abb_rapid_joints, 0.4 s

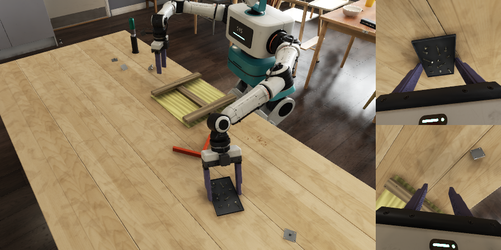R joints 99 36 -92 90 -83 92 -85, 505 -180 84, 1 0 -100, -67 -74 -1, 62. L joints 98 46 -122 42 -93 69 -103, 588 632 16, 10 45 -89, -98 21 0, 96. Torso joints 221. Base. Camera 950 1107 839, -32 -69 -65, -90 43 -1
T_ROB_R: MoveAbsJ [98.9,36.4,-92.4,89.9,-83.4,92.4,-84.5], vmax, fine, tool0;
T_ROB_R: g_MoveTo 62.5;
T_ROB_L: MoveAbsJ [97.8,46.4,-121.9,41.7,-93.5,69.1,-102.9], vmax, fine, tool0;
T_ROB_L: g_MoveTo 95.8;
Set_torso [220.9];
Set_base [0.0,0.0,0.0];

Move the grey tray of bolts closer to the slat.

T_ROB_R: MoveAbsJ [98.9,36.6,-92.4,90.1,-83.4,92.4,-84.5], vmax, fine, tool0;
T_ROB_L: MoveAbsJ [98.9,47.0,-122.1,43.3,-94.0,69.7,-102.3], vmax, fine, tool0;
T_ROB_L: g_MoveTo 85.8;
